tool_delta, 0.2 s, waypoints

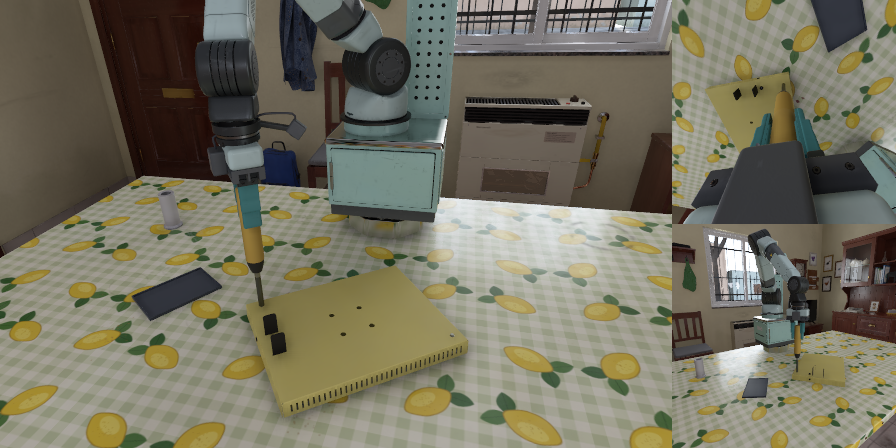R -150 309 631, 0 100 0, -38 0 93, 31. Camera 1282, -2 46 89, 100 4 0

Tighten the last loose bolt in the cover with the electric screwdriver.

R499501504500500500469
